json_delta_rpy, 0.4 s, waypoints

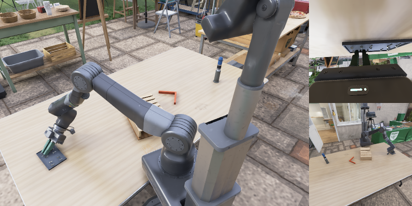R 485 540 778, -35 71 -61, -90 -44 0, 10. Base. Camera -409 348 1645, 71 -36 -61, -45 -89 0

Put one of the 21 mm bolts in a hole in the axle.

{"arm": {"position": {"x": -0.3, "y": -0.3, "z": -1.4}, "rotation": {"roll": -0.6, "pitch": -0.3, "yaw": 0.0}, "grip": 0.00}, "base": {"forward": 0.0, "left": 0.8, "turn_left": 0.0}}
